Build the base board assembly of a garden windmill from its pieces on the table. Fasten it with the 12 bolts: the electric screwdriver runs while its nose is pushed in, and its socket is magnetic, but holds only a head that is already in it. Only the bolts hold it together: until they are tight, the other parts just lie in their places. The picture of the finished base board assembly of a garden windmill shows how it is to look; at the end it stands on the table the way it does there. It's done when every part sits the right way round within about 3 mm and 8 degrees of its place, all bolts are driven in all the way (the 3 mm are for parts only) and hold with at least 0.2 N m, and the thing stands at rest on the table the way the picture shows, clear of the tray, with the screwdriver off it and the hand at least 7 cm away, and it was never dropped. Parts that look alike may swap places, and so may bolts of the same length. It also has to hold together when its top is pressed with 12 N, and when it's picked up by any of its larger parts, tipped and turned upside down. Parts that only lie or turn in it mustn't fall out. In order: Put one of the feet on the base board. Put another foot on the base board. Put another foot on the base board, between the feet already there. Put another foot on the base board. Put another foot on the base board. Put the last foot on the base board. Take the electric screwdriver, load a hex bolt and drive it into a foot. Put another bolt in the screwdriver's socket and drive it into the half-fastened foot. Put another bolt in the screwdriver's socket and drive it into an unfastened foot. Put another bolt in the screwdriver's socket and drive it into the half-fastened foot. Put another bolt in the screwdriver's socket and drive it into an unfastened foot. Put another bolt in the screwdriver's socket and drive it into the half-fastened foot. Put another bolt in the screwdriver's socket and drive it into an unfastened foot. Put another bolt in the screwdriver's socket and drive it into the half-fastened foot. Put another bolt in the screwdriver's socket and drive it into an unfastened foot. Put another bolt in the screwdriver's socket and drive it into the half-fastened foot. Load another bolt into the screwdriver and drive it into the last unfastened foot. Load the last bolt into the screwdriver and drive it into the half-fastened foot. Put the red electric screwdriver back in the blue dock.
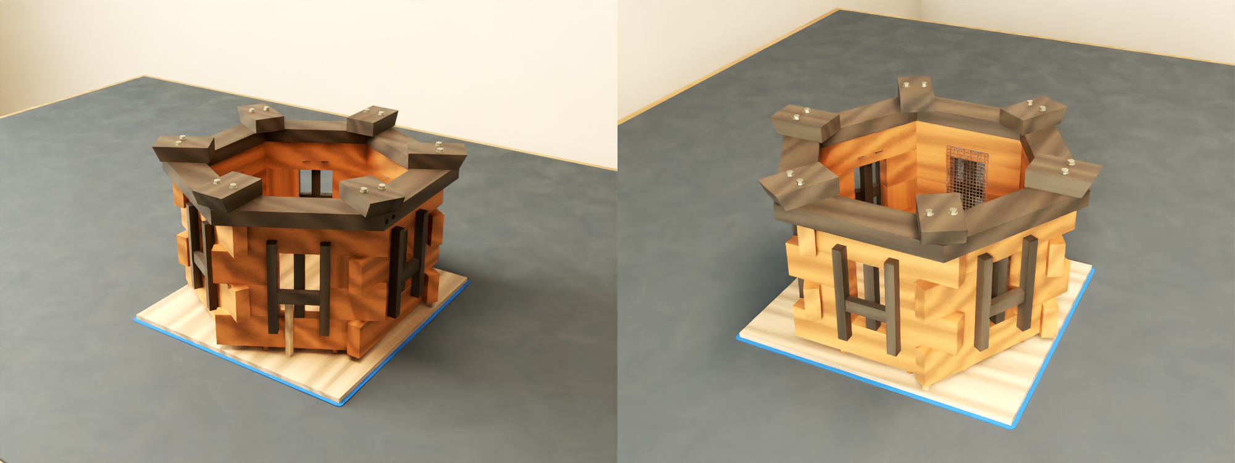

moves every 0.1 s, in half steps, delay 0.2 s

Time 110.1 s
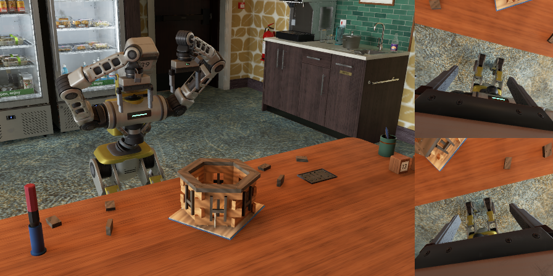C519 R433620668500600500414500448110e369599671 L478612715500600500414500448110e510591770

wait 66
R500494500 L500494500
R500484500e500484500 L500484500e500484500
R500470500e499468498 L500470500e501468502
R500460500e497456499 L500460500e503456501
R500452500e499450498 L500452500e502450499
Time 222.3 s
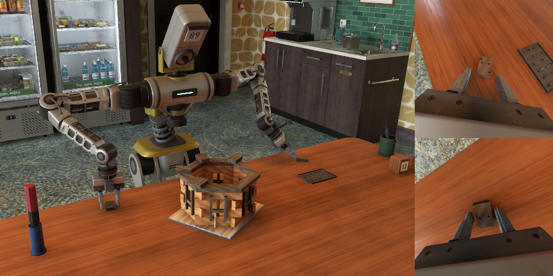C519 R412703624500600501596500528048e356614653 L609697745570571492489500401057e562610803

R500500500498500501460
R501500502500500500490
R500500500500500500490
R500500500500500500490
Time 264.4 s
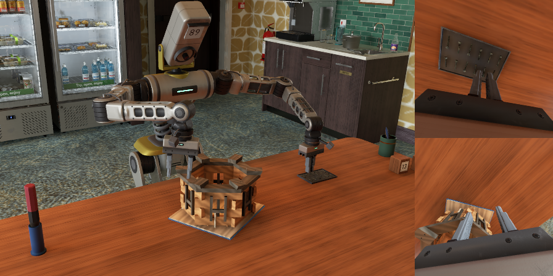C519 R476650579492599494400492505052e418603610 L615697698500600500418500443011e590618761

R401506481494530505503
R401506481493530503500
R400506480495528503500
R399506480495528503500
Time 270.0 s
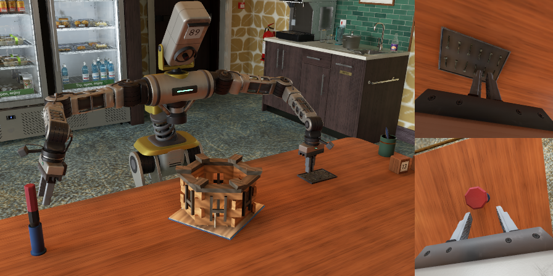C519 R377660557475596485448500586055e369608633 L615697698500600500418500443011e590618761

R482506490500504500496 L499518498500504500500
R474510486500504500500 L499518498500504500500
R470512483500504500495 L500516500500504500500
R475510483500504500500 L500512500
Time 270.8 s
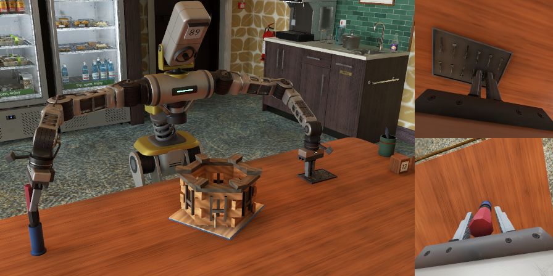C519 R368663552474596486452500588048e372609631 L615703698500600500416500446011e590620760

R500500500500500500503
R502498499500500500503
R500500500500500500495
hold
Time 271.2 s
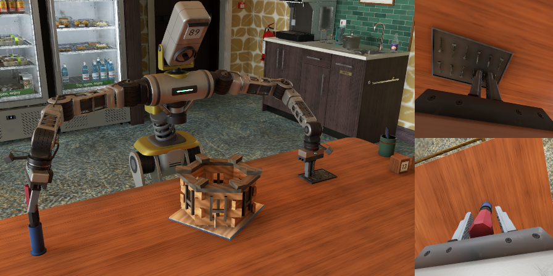C519 R368664551474596486453500588051e372609630 L615703698500600500416500446011e590620760

R500500500
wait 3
R502500499500500500460 L500504500500500500489
R502500499500500500460
R500500500500500500462
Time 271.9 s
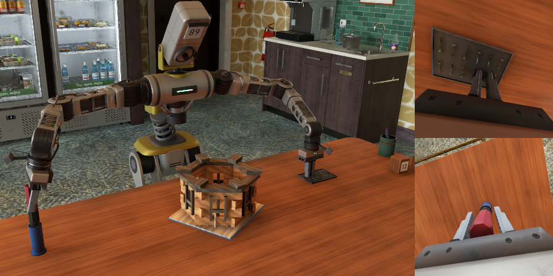C519 R368664551474596486453500588046e372609630 L615703698500600500416500446011e590620760

hold
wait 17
R500494500 L500502500
R500486500 L500498500
R500468500 L500490500500498500500
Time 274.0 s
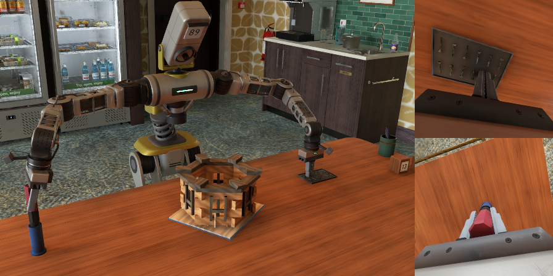C519 R368664551475596486453500588030e372609630 L615703698500600500416500446002e590620760

R501448502 L497478499498496501500
R500432500 L492468493497490503500
R502422499 L483462486497482508500
R505418502 L473458479495472513500
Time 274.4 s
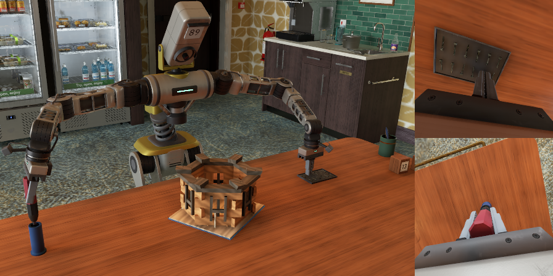C519 R368655551474596486453500588030e372608630 L614699697500600499417499444002e590619761

R513424505500496500500 L465458472492462517500
R527434512501492497500 L459458464491456519500
R544448519505490496500 L455462459494454520500
R559458528506486493500 L452464458495452522500
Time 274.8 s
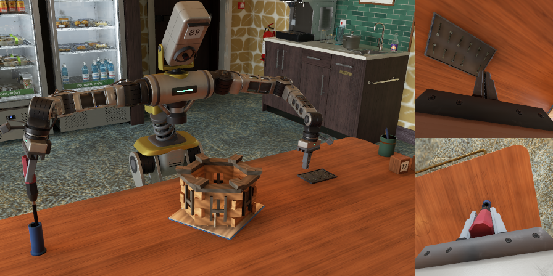C519 R370639552475596486451500587030e374605629 L608690692490599493434489426002e590617762

R570468534505482491500 L452466458496452524500
R577474539505480491500 L452466458496454526500
R582478539505480491500 L450466457499454527500
R582482539506480489500 L451466456502454528500
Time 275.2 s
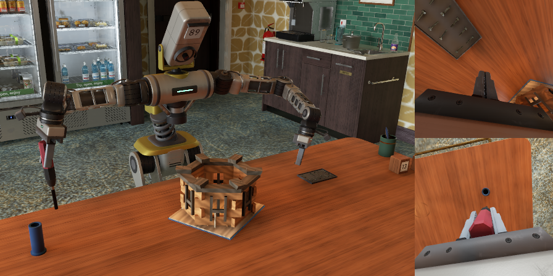C519 R383630559482597486441500581030e373603630 L597682683477596484468477408002e590617760

R580484540506480489500 L451468456502456528500
R581484542506480489500 L450468457503456530500
R585484540503480488500 L450468457505456531500e504496485
R586486540503480488500e506492495 L450468457506458532500
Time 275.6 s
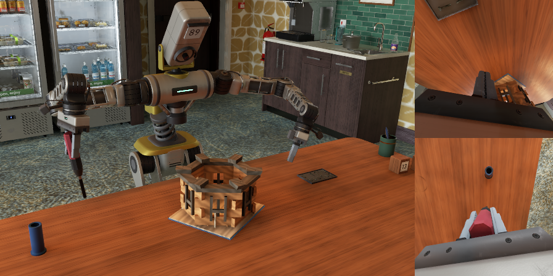C519 R401626567491599488429502571030e373603630 L586675673465590475506476403002e591618757

R586486540503480488500 L450466457506460532500
R585486540503480488500 L453470460508462532500
R585488540503480488500 L459474464509466529500
R586488540503480488500 L469478470506474523500
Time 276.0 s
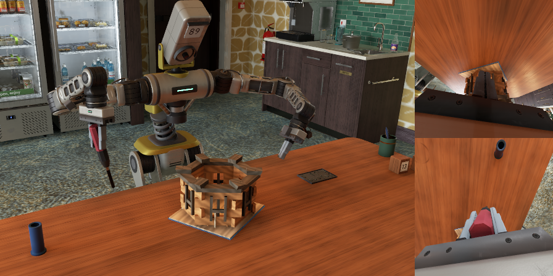C519 R420623576502599489420508559030e374602629 L575667664453582467541487410002e591617754

R585488540502480486500 L478484481505482515500
R583490541502480486500 L489492490502490510500
R585490542502480486500e522490486 L496496495
R585490542502480486500
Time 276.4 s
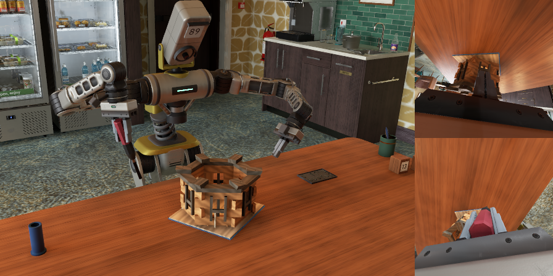C519 R438621585513599492413515546030e378601625 L568663658447576462558499418002e592618751

R585490540500480487500
R585492540500480487500
R585494540500482485500
R583494541500482485500
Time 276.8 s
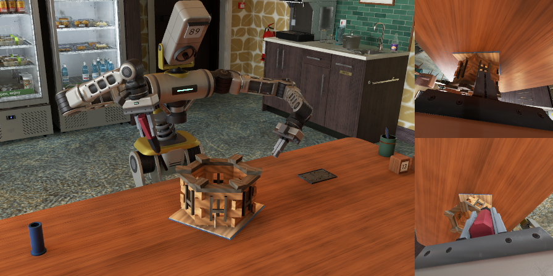C519 R457619594523597495408524532030e384600621 L568663658447575461558500419002e592618751

R584496543500482485500e536494483
R584498543500482485500
R584498543500482485500
R583500541499482483500
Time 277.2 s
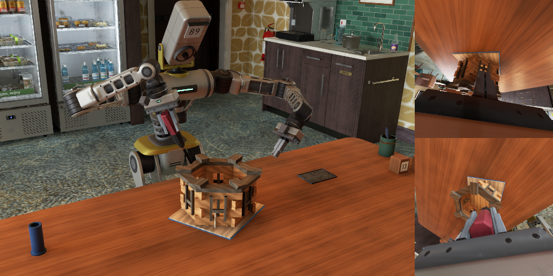C519 R476619603534594499408534519030e393599617 L568663658447575461558500419002e592618751

R583502541497482484500
R584502543497482484500
R584504543497484484500e550502488
R583506541497484484500
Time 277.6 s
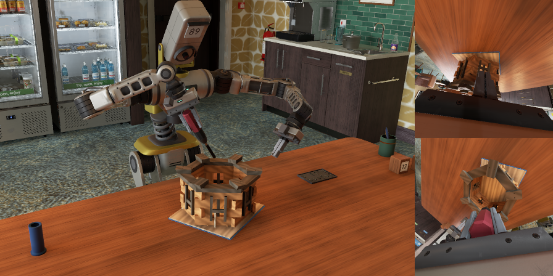C519 R495620612545589503411545506030e403600613 L568663658447575461558500419002e592618751

R583508541497484484500
R584510543497484484500
R584512543496484482500
R584514543496484482500
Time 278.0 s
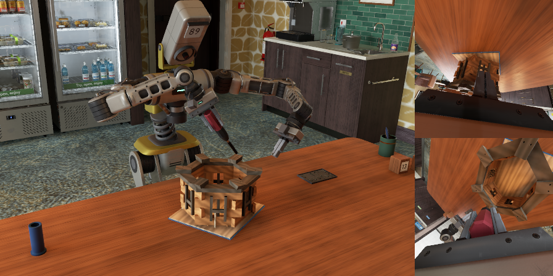C519 R514621621555583507417555494030e415601611 L568663658447575461558500419002e592618751

R582516544496484482500e556514503
R576520542495486485500 Le500506500
R567520535496490486500
R552520527497492488500
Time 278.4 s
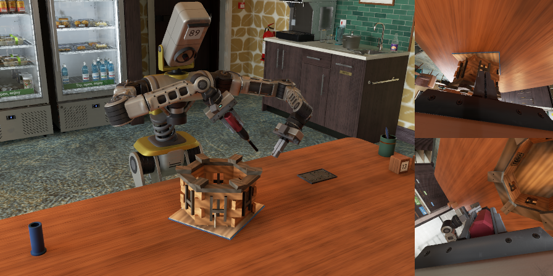C519 R532626631564576512426565482030e428605610 L568663658447575461558500419002e592619751

R535522519
R521514512501498497500
R510508507
R503504503
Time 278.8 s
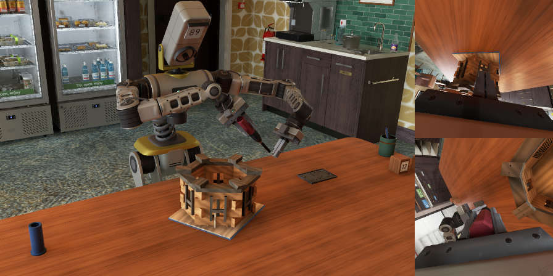C519 R543630637568572514431569477030e437607611 L568663658447575461558500419002e592618751

L500498500
hold
R500498500499500498500
hold
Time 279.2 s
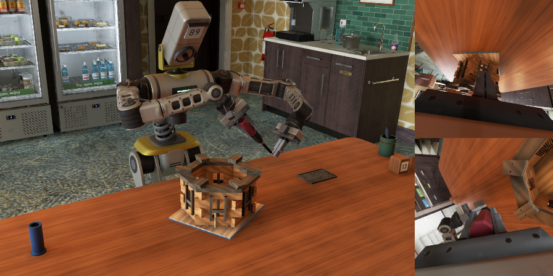C519 R544631638568572514431569477030e439608612 L568663658447575461558500419002e592618751

hold
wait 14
L497498499
L495496498
L494494496
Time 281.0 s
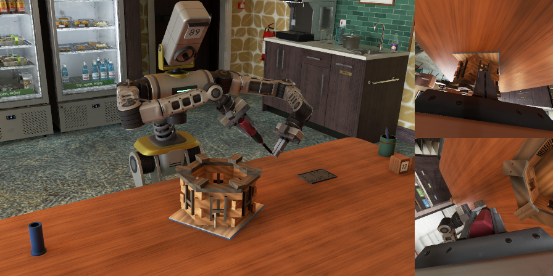C519 R544631638568572514431569477030e439608612 L568663658447575461558500419002e592618751

L494494496
R498498501505504502500 L497496497
R498498501512514508500 L498496496499498498500
R498498501517522512500
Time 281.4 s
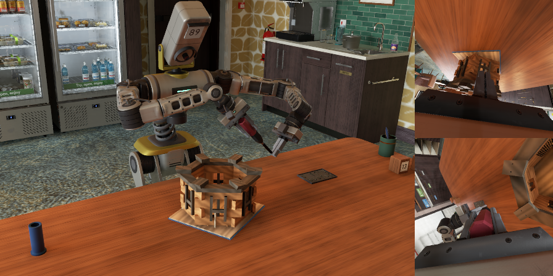C519 R544631638568572514431569478030e439608612 L567662657447575461558500419002e592618750

R498500501519524513500 L497498499497498499500
R498502501519522513500 L496500500497496499500
R498502501519522513500 L496498502497496499500
R499500503518522511500 L499496503497498499500
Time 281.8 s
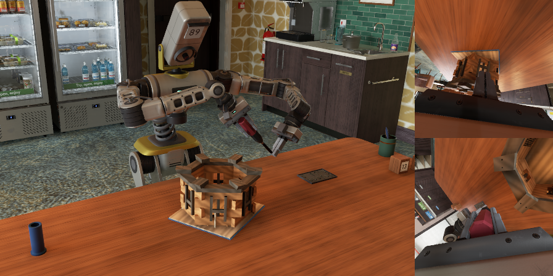C519 R543631638563577513423564498030e441606612 L567661657448576460560498420002e592618751

R498502501518524511500 L500494500497498499500
R500500500510514508500
R503500501497496497500 L498498496
R503500503486482489500 L498498496501502502500
